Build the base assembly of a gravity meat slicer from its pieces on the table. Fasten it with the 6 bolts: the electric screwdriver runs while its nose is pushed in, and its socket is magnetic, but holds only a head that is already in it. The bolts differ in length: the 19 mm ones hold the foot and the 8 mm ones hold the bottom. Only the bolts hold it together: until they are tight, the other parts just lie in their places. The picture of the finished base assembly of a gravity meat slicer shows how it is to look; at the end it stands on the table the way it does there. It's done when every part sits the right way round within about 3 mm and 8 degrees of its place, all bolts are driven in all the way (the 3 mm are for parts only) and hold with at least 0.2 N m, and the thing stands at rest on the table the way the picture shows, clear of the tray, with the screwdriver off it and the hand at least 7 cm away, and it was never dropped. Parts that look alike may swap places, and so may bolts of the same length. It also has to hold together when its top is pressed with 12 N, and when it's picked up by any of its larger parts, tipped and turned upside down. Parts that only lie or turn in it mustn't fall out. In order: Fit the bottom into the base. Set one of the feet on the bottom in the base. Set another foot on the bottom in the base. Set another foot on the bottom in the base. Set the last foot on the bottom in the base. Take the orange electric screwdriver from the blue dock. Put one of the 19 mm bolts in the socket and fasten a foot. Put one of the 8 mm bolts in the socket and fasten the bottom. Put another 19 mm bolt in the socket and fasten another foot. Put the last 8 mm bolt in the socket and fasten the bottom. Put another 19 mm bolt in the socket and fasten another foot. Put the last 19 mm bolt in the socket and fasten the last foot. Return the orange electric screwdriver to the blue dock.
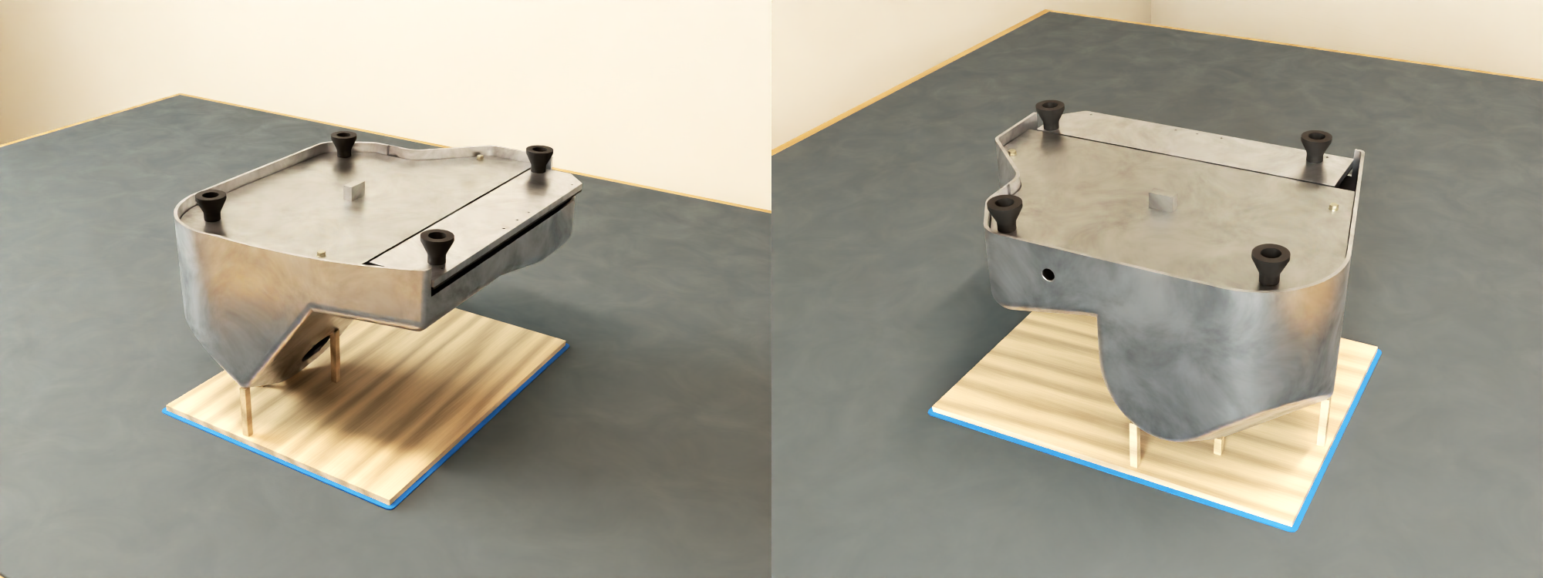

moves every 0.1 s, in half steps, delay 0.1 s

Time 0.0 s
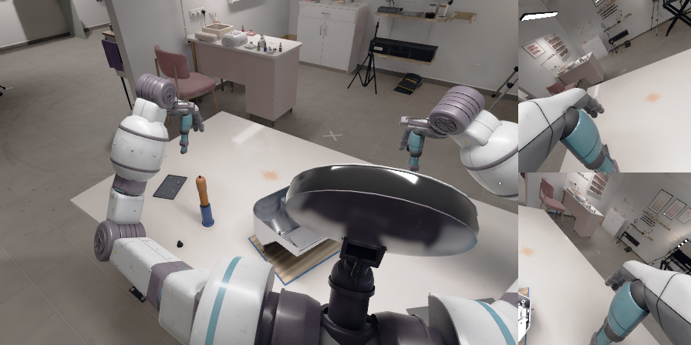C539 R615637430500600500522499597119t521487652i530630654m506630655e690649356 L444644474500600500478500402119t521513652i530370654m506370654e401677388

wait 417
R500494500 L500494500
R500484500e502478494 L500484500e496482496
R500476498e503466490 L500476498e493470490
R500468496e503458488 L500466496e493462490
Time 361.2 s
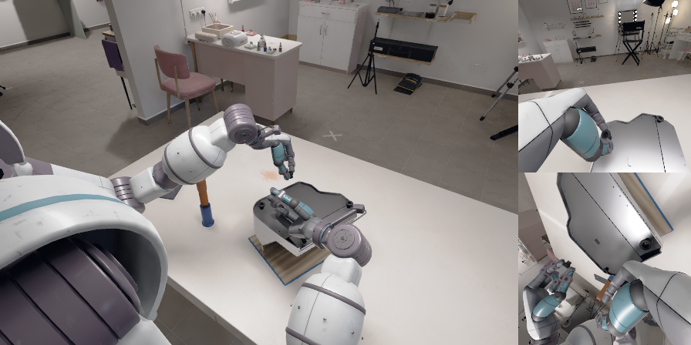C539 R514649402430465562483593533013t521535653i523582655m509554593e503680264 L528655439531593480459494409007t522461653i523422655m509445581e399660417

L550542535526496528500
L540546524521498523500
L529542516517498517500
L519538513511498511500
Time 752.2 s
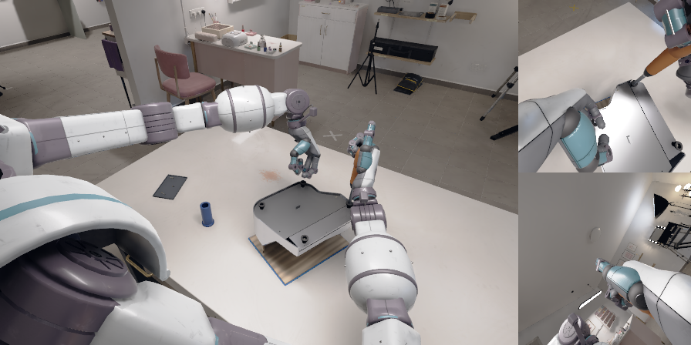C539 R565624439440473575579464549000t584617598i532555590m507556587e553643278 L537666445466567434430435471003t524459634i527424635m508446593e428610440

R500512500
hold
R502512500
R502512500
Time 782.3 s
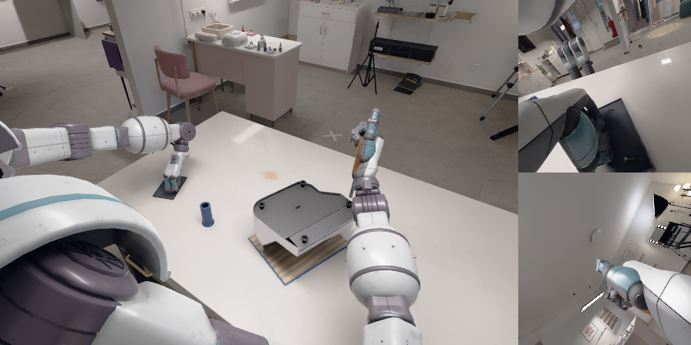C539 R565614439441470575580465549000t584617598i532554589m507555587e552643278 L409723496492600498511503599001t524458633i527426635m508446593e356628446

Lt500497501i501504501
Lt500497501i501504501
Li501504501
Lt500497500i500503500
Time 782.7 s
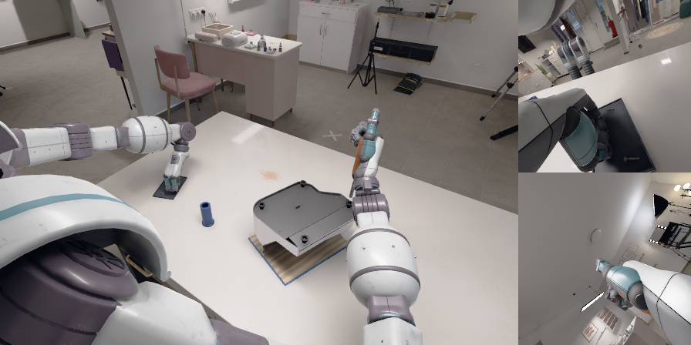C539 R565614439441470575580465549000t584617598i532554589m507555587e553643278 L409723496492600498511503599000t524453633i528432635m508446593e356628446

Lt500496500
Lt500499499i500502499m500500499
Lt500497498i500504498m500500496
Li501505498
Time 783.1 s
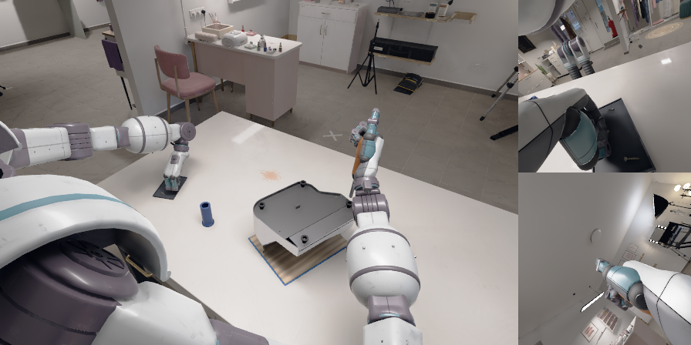C539 R565614439441470575580465549000t584617598i532554589m507555587e552643278 L409723496492600498511503599000t524451633i528434635m508446593e356628446

Lm500500496
Lm500500496
Li500502499m500500496
L500502500m500500496
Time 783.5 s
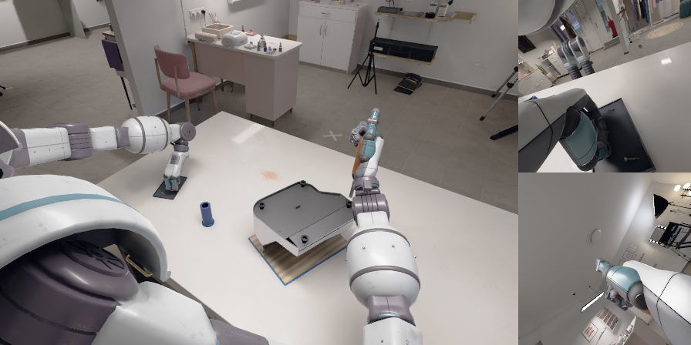C539 R565614439441470575580465549000t584617598i532554589m507555587e553643278 L409723496492600498511503599000t524451633i528436635m508446587e356628446

L500500500m500500497
L500496500
L500492500
hold
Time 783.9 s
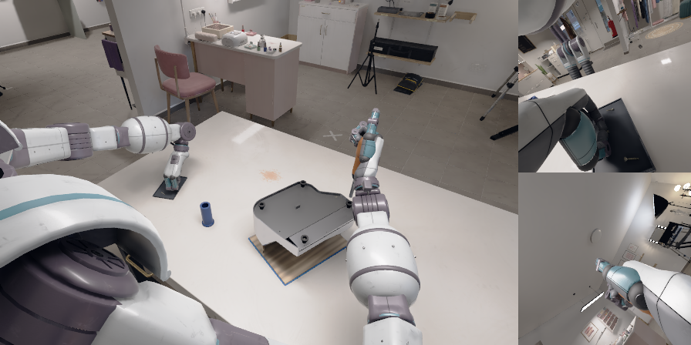C539 R565614439441470575580465549000t584617598i532554589m507555587e553643278 L409723496492600498511503599000t524451633i528436635m508446583e356628446

hold
hold
hold
hold
hold
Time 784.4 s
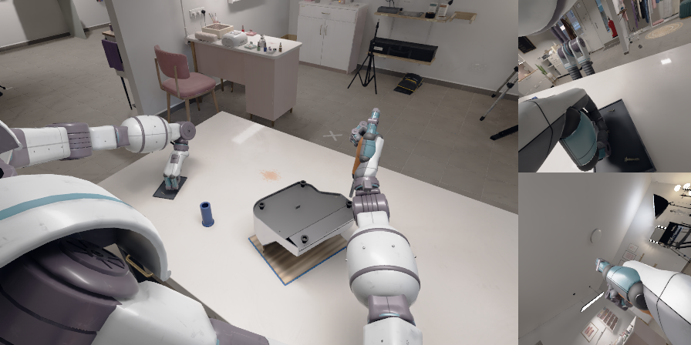C539 R565614439441470575580465549000t584617598i532554589m507555587e553643278 L409722496492600498511503599000t524451633i528436635m508446583e355628446

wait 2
L500496500
L500488500m500499499
L500482500t501498499
L500482500i500501500
L498486500
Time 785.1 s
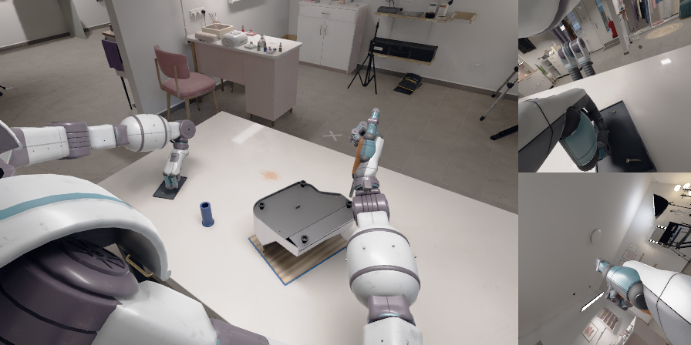C539 R565614439441470575580465549000t584617598i532554589m507555587e553643278 L409720496492600498511503599000t524451633i528436635m508445582e354627446

L498490500
Lm500501501
L500498500
hold
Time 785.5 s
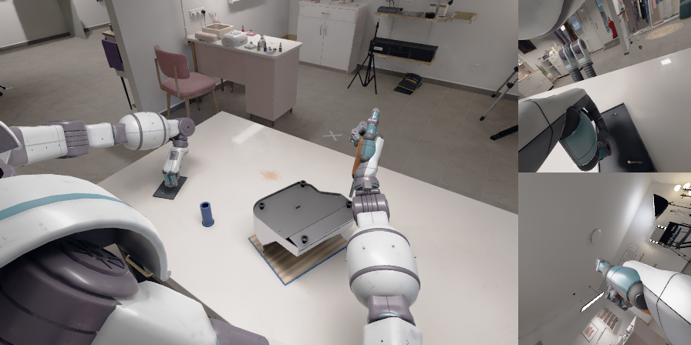C539 R565614439441470575580465549000t584617598i532554589m507555587e553643278 L409717496492600498511503599000t524451633i528436635m509445583e353626447

Lm500500501
hold
Lm500500501
hold
hold
hold
hold
Lm500500501
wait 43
Li500500501
hold
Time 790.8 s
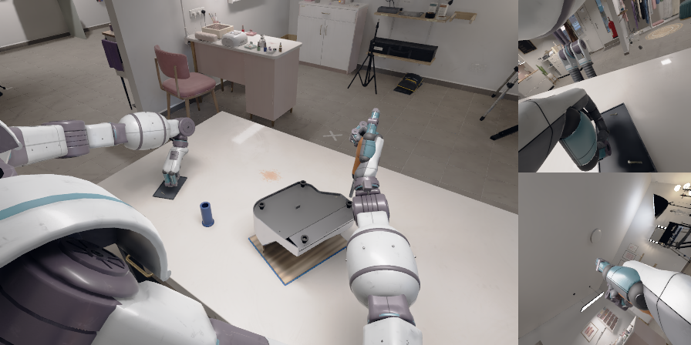C539 R565614439441470575580465549000t584617598i532554589m507555587e553643278 L409717496492600498511503599000t524451633i528436635m509446585e353626447

hold
Li500501499
hold
hold
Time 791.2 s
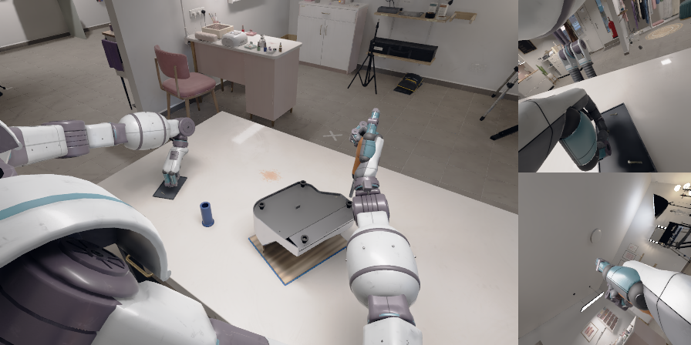C539 R565614439441470575580465549000t584617598i532554589m507555587e553643278 L409717496492600498511503599000t524451633i528435635m509446585e353626447

Lt500497499
Li500501500
hold
hold
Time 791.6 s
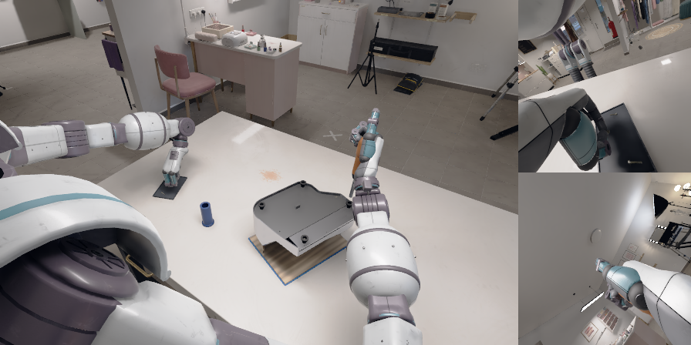C539 R565614439441470575580465549000t584617598i532554589m507555587e553643278 L409717496492600498511503599000t524451633i528435635m509446585e353626447

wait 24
Lt500498498
hold
hold
hold
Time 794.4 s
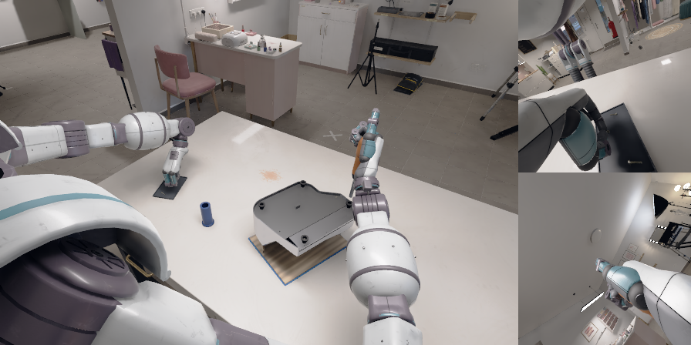C539 R565614439441470575580465549000t584617598i532554589m507555587e553643278 L409717496492600498511503599000t524451633i528435635m509446585e353626447

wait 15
R492496497500500498500 L500498500
R484492493502500496500 L502494498500498500500
R471486490506500494500 L504490498500496500500
R461480484510500493500 L506488496500496502500
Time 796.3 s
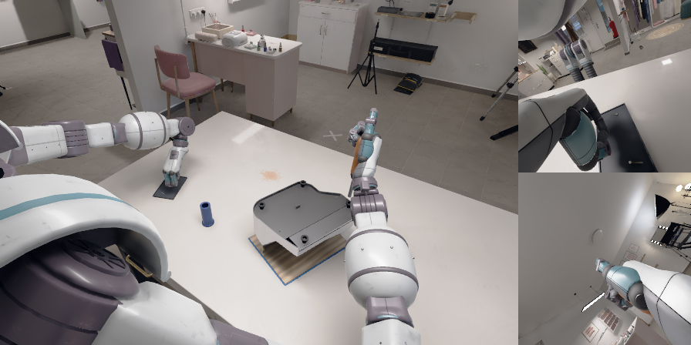C539 R564614438440470575579463549000t584617598i532554589m507555587e552644277 L409717496492600498510503599000t524451633i528435635m509446585e353626447

R447474479511498491500 L508488494498494504500e500492506
R436468476513498489500 L511486491498492504500
R426462473517500487500 L513482491498490504500
R418460467519500485500 L515480489498490504500
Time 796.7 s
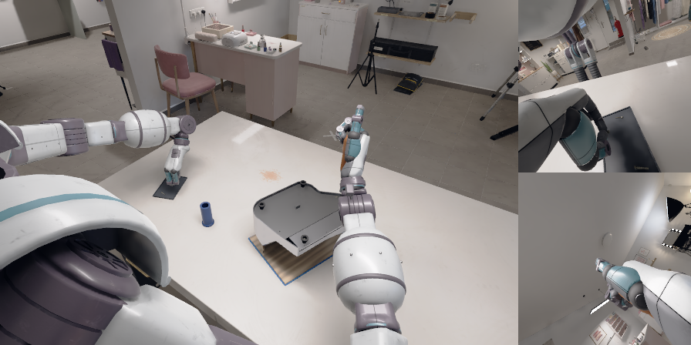C539 R551608433438467571576453544000t584617598i532554589m507555587e548648275 L411714495490599497505504600000t524451633i528435635m509446585e353625447

R412460465521498487500 L519478485496486506500
R412458467521498487500 L523478483496484506500
R414462471519498489500 L525476484496482506500
R414462471519498491500 L527476482497482508500
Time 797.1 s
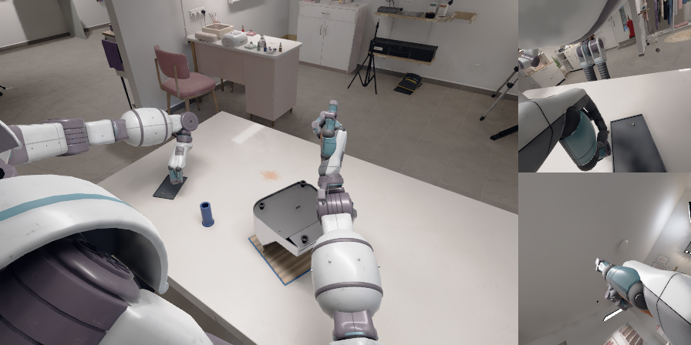C539 R532599426435463566571440536000t584617598i532554589m507555586e541656273 L415709491486599494494505600000t524451633i528435635m509446585e353625448

R410464471518498493500 L529476480497482508500
R410462471518498493500 L527478480495480508500
R408460470516498495500 L527478482495480508500
R406464470516498499500m500502495 L527478482497480508500
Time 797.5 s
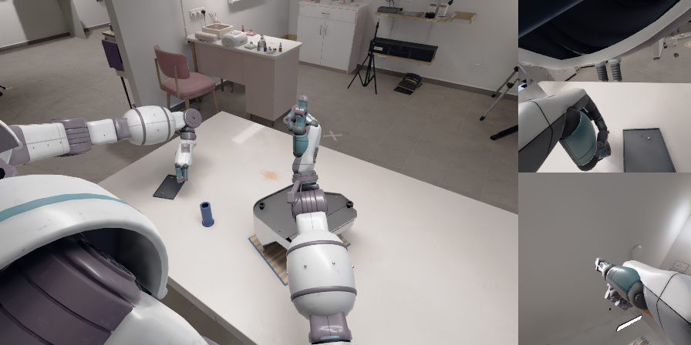C539 R513590419433457561568432528000t584617598i532554589m507555586e533663274 L421703487481597488479508598000t524451633i528435635m509446585e354625448

R410464470514498501500 L529478480497480508500
R412464467514500503500 L527476480497480508500
R412462465512500503500 L527476480497480508500
R412462465512500505500 L527478480495480508500
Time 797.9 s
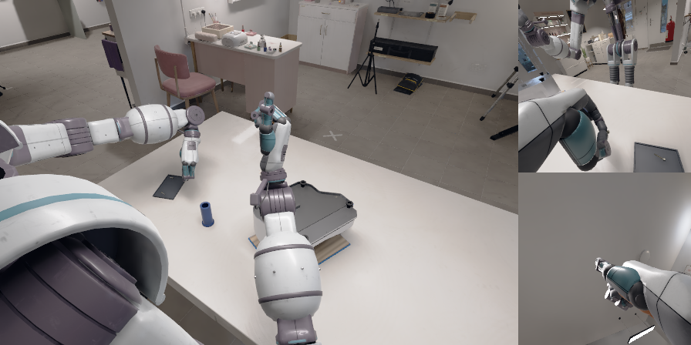C539 R494583412434449556570432520000t584617598i532554589m507555586e521672276 L427698483476596483464508593000t524451633i528435635m509446585e356626448

R414458463512500507500 L529478480495482508500e506494502
R416458463511502509500 L529478482497482508500
R422458465510502507500 L527476484497480508500
R428464468508502505500 L527478480495480508500
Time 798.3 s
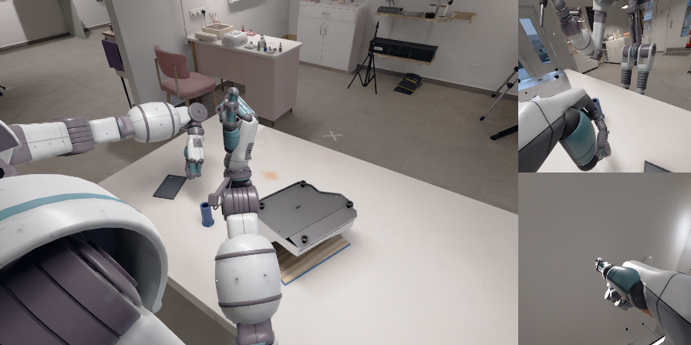C539 R475573404439441553575435514000t584617598i532554589m507555586e502682279 L433693479472593477451507587000t524451633i528435635m509446585e357625448

R442470474508500505500 L529478480497480508500
R455476479506500504500m500502495 L529478482496480506500
R469484486504500502500 L527478484494480506500
R477488491504500502500 L527478484494480506500
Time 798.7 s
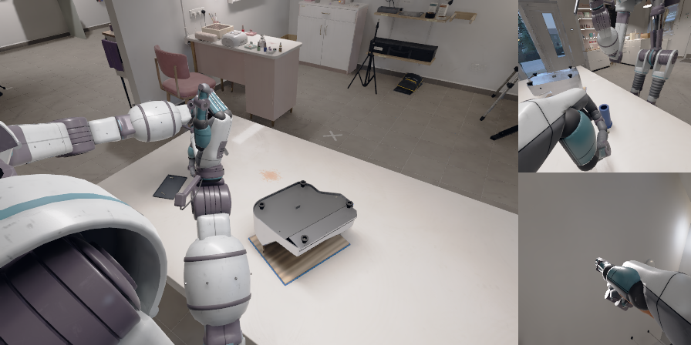C539 R464567398442436550578438510000t584617598i532554589m507555586e486687282 L439688474471591469438507578000t524451633i528435635m509446585e357625448

R488492495 L527480484496480506500
L525482484496478504500
L525482484494478504500
L525482484494480504500
